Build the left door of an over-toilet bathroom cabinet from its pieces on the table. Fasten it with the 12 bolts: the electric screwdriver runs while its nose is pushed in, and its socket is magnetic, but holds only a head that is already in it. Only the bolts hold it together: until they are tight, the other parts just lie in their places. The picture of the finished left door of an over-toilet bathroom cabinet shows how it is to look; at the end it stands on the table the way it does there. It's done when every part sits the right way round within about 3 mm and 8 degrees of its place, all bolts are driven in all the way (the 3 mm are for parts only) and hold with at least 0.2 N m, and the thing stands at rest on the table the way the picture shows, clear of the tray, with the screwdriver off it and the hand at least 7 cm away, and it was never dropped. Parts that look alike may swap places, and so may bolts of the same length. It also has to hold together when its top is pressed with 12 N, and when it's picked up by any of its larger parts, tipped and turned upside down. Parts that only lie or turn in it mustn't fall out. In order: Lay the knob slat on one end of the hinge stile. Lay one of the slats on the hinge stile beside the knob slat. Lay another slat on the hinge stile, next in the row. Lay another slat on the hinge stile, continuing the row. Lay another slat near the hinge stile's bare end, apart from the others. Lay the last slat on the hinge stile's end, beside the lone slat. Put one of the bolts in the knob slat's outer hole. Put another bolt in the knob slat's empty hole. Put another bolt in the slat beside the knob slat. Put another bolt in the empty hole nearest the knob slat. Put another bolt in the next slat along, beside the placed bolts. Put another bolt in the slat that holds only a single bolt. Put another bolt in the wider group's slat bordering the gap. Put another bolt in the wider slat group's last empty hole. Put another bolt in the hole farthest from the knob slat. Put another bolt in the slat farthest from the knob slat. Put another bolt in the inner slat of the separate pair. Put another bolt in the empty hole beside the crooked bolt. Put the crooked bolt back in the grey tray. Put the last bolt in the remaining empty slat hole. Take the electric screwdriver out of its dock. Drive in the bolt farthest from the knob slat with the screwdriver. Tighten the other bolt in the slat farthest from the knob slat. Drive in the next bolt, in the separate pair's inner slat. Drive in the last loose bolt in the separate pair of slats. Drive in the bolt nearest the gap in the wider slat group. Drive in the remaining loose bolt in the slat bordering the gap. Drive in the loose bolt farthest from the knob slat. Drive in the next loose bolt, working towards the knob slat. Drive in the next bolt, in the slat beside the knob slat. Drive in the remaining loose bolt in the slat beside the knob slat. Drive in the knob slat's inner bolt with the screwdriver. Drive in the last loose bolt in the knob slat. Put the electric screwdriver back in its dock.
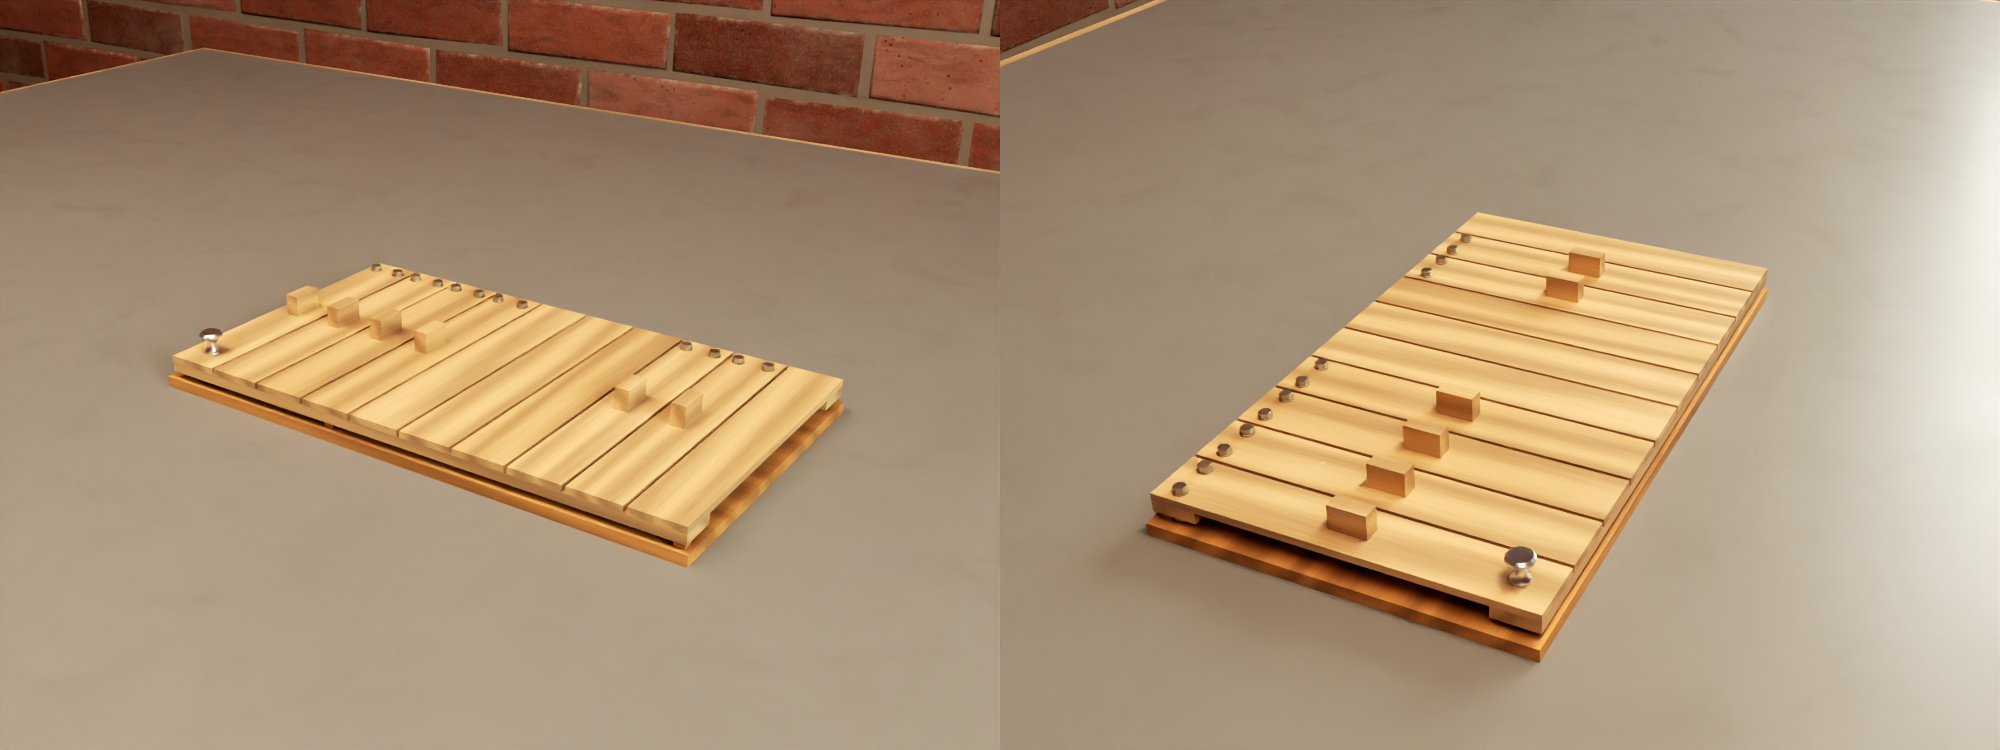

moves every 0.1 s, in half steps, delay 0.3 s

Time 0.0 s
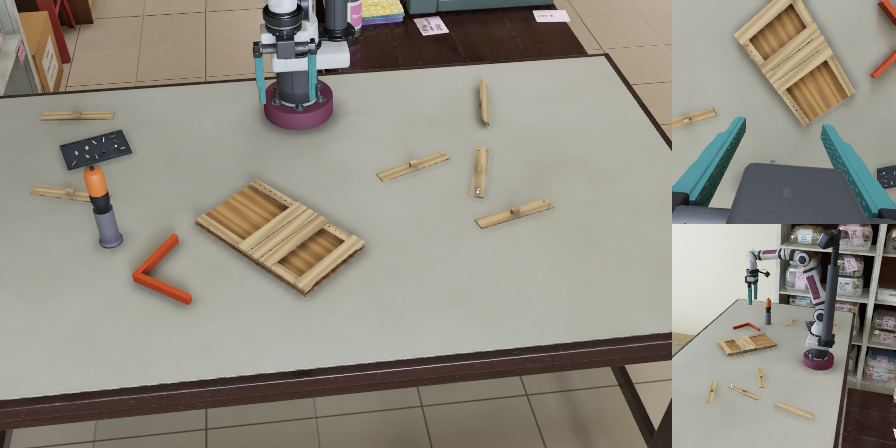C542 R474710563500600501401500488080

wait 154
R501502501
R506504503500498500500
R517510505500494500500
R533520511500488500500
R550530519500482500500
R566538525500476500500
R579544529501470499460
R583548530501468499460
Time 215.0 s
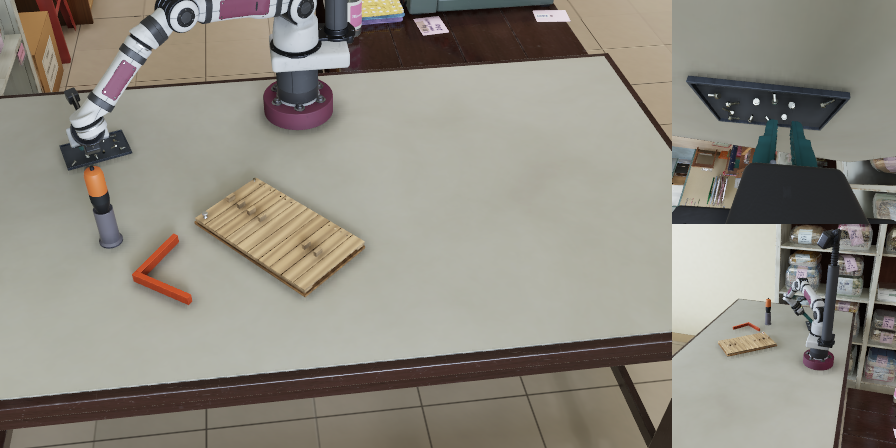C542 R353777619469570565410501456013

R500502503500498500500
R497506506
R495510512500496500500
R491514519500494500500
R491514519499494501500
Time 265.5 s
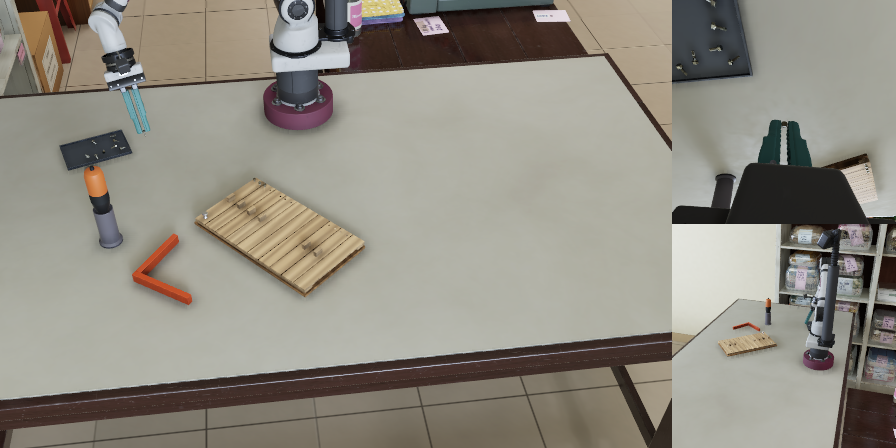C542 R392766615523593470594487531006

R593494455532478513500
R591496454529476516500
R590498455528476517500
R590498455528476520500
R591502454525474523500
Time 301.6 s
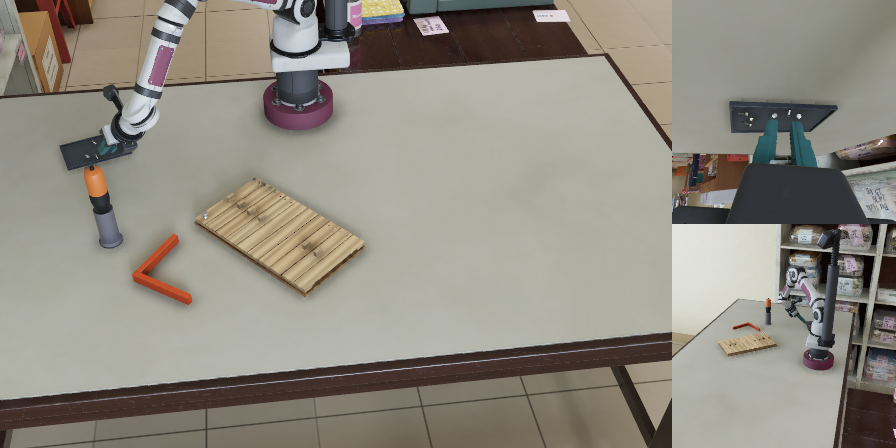C542 R364774610449571549423487438013

hold
hold
hold
hold
hold
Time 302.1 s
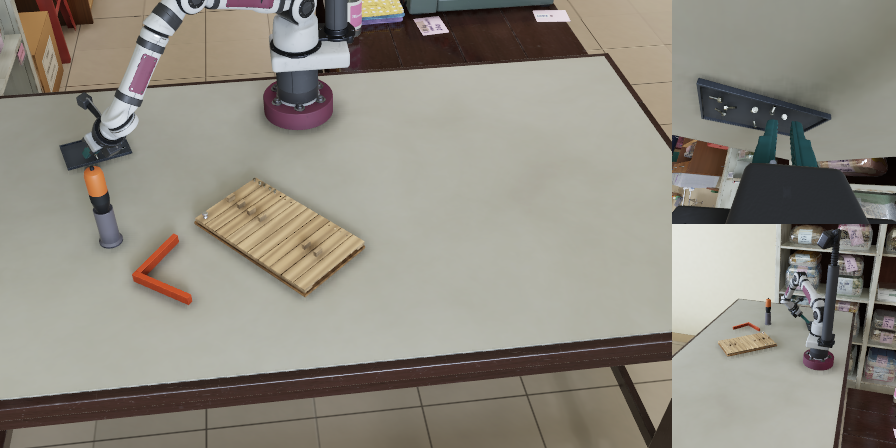C542 R356777611450570551430501429013

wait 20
R497504503500502500500
R493508507500504500500
R488514510499504499500
R484518515499506499500
R486514515500506500500
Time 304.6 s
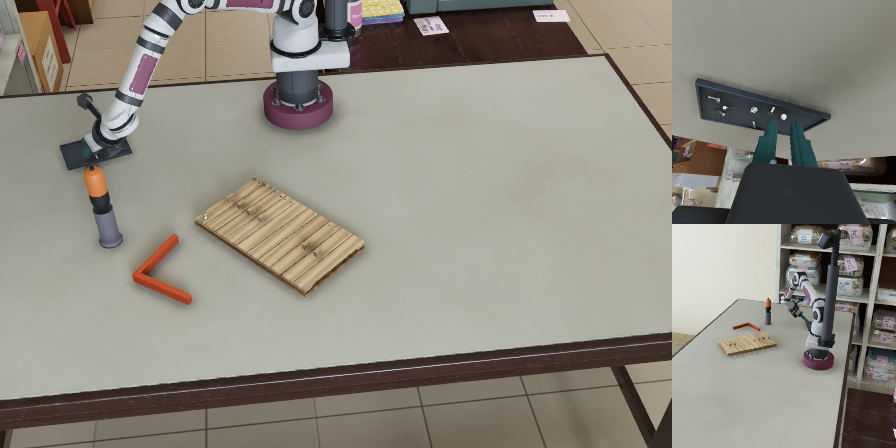C542 R356778612450570551429501429013

R492508509499504501500
R497506506
R497506503
R499504501
R499504501
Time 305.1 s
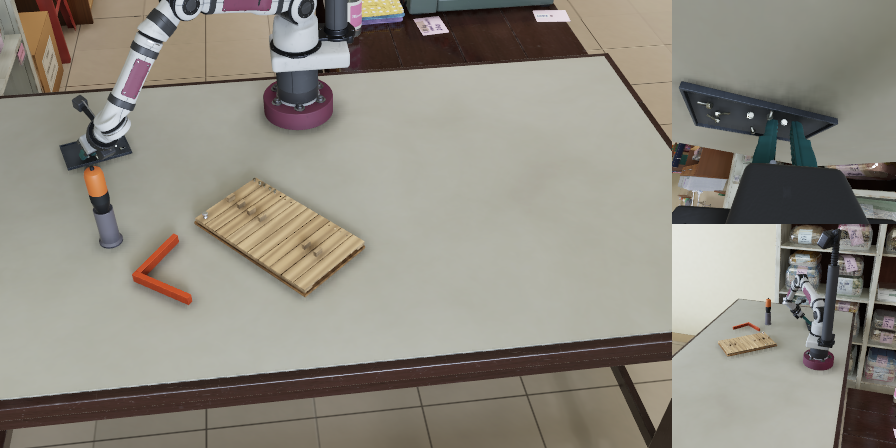C542 R353781615452570553426500433013

R499504501500500500487
hold
hold
hold
hold
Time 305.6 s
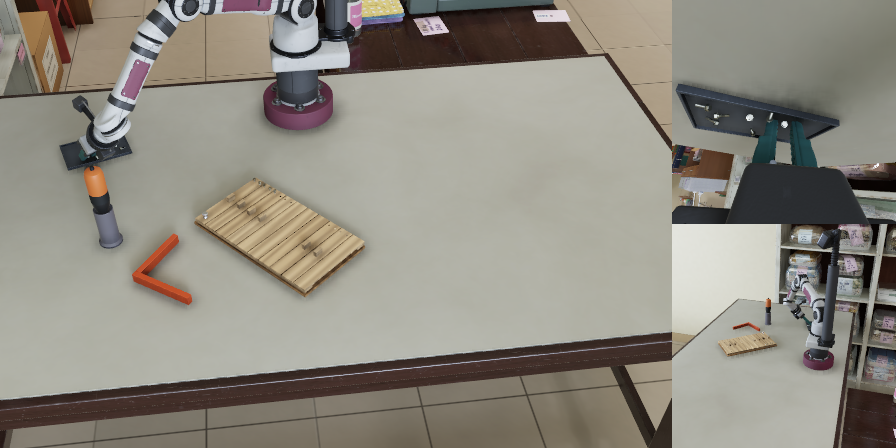C542 R353782615452570553426500433008

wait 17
R499502501
R499498501
R503486500499502501500
R514468494495506506500
R533458487488516510500
R560456479475530521500
R582458472466540528500
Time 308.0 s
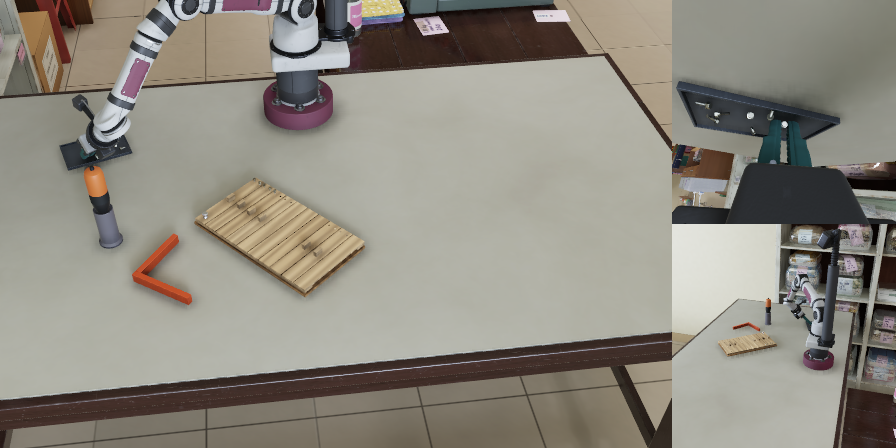C542 R353780615452570553426499433006

R595466468460546531500
R599472466457548532500
R600478465456548530500
R600482465456546527500
R602484466454546526500
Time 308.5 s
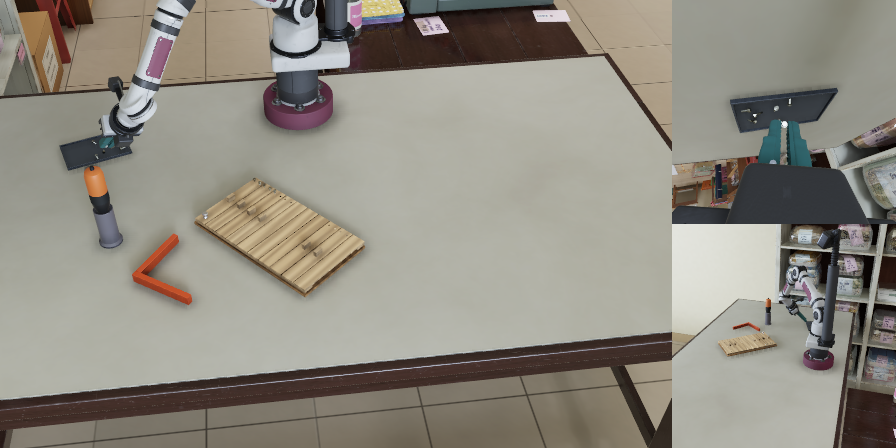C542 R369769609450572548415468459006

R605488466453546525500
R606492464454544523500
R603494464454544520500
R603494464454544518500
R603496464453542516500
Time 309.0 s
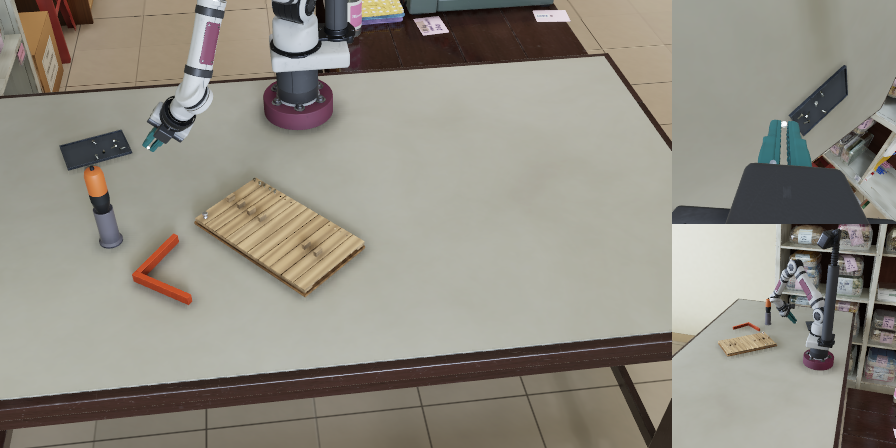C542 R396764600447576537422439515006

R605498466452540513500
R605500466452538511500
R605504463454538509500
R605508463452540508500
R605512463452540505500
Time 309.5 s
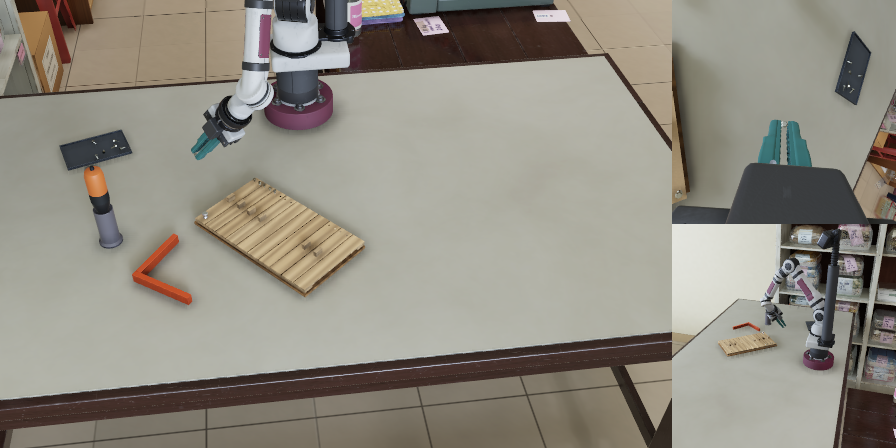C542 R424762591444579524449444566006

R605518463453538501500
R602526463455538499500
R592532468459534498500
R567542477470524497500
R539544487481516497500
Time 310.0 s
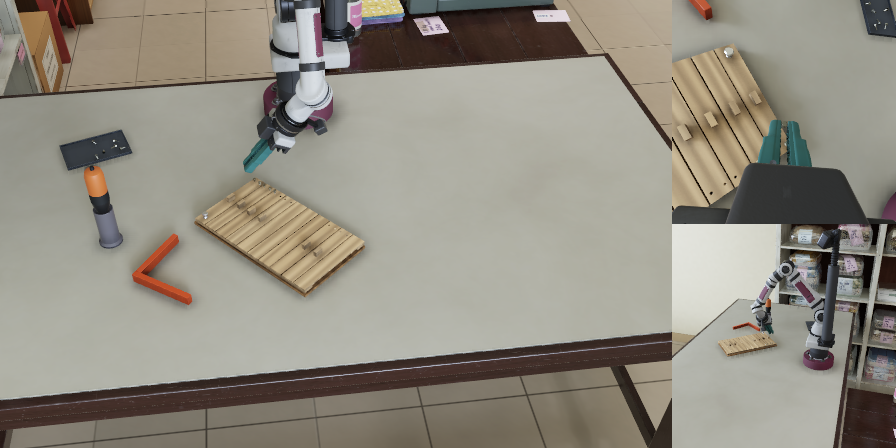C542 R452765581443582509482477596006

R518532492
R506516497
R501506499
R500502500
hold
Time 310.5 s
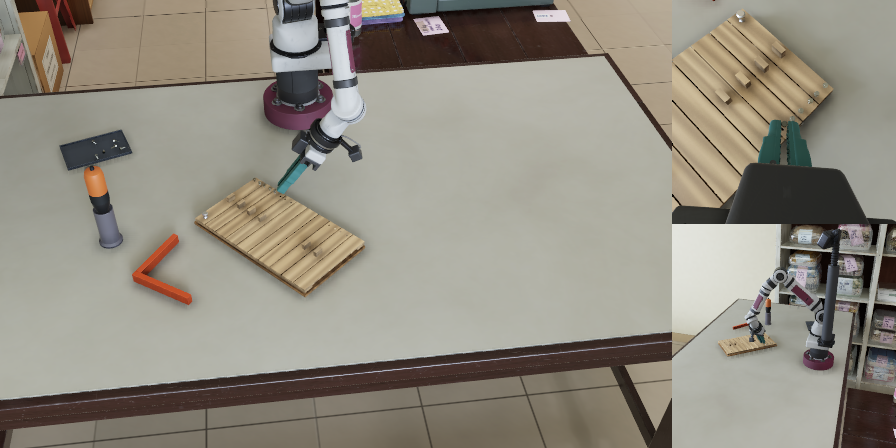C542 R467774576445583501502500600006

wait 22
R501502501
R503504500
R503506500
R500506500
R500506500
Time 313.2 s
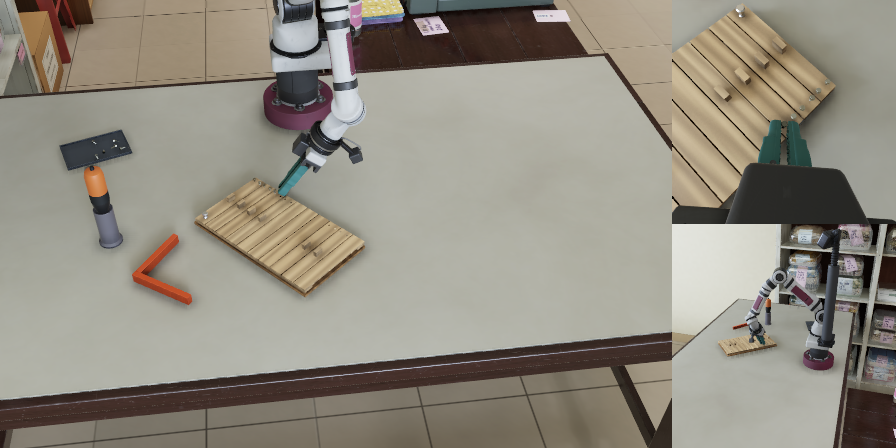C542 R467776576445584501502500600006

R500506500
R500504500
hold
R497502500
hold
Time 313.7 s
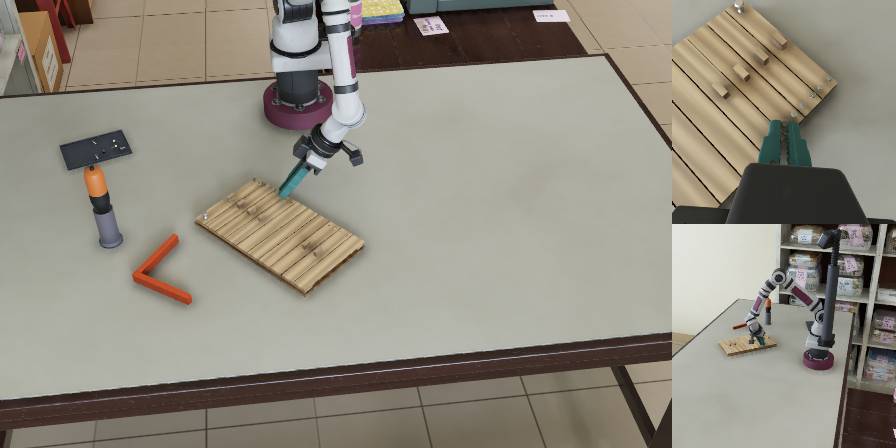C542 R467777576445584501502500600006

R500502500
hold
hold
hold
hold
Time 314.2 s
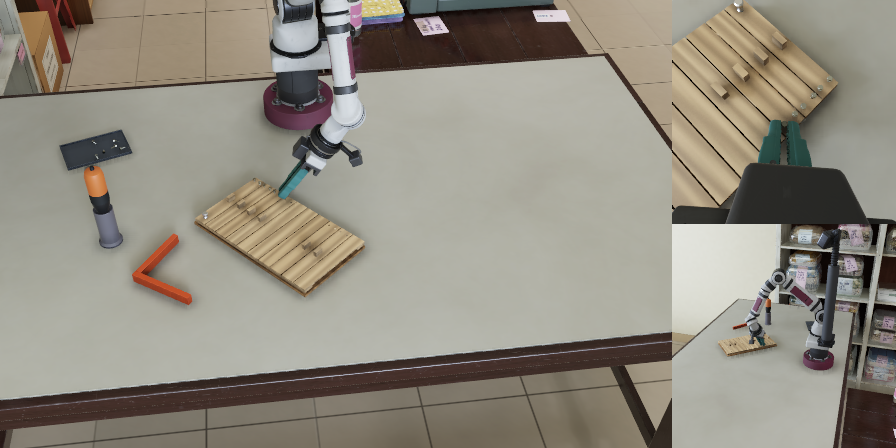C542 R467778576445584501502500600006

hold
hold
hold
hold
hold
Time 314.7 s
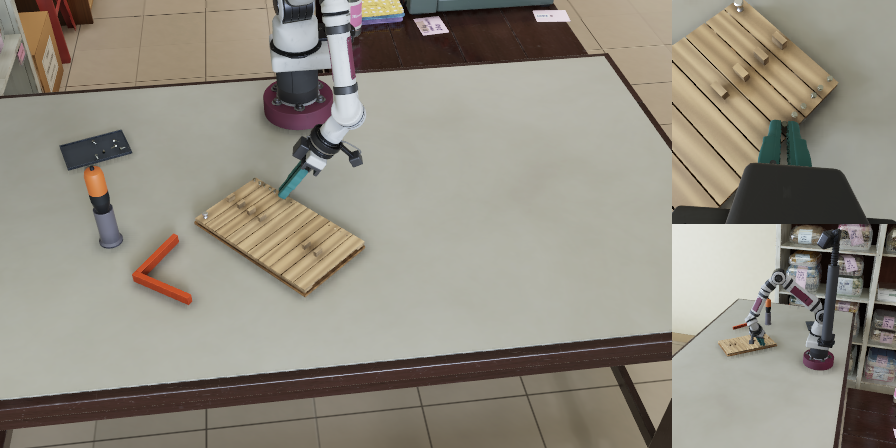C542 R467778576445584501502500600006

hold
hold
hold
hold
hold
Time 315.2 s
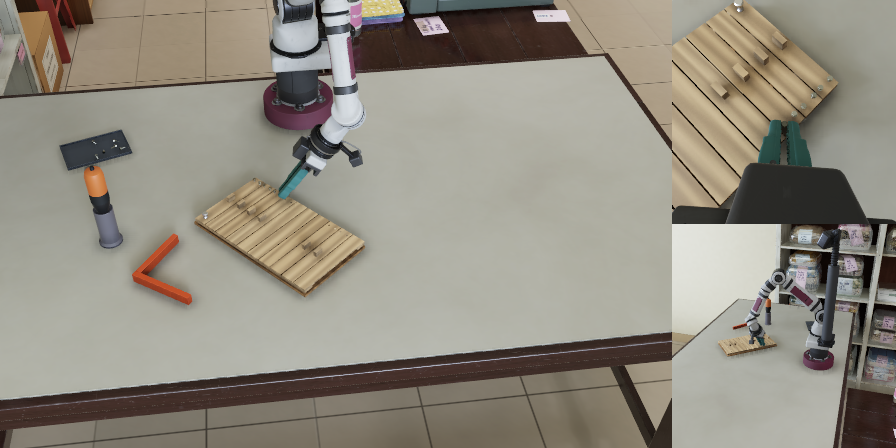C542 R467778576445584501502500600006

hold
hold
hold
hold
hold
R500500500500500500514
R500500500500500500504
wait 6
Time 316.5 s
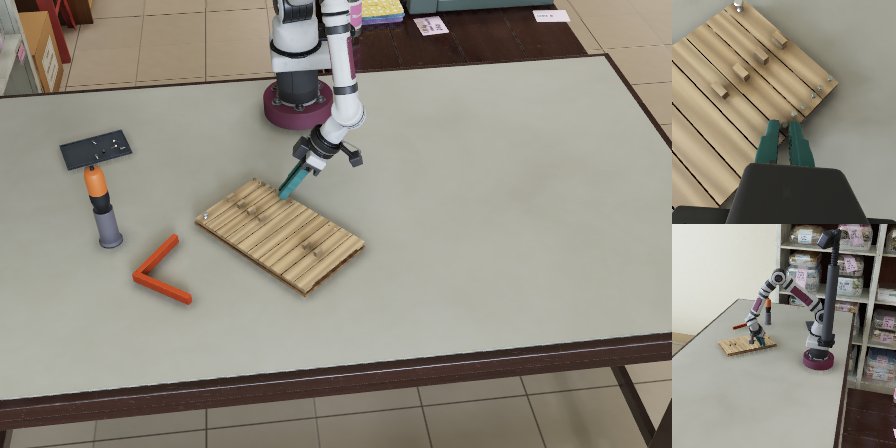C542 R467778576445584501502500600010

hold
hold
hold
hold
hold
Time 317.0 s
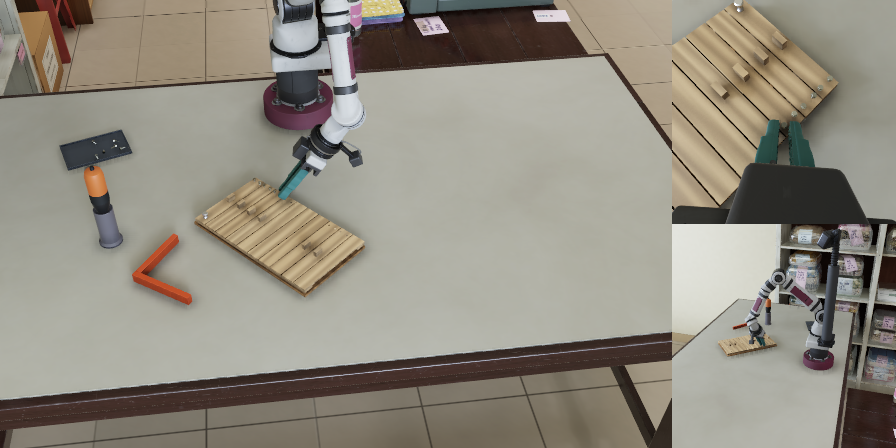C542 R467778576445584501502500600010

hold
hold
hold
hold
hold
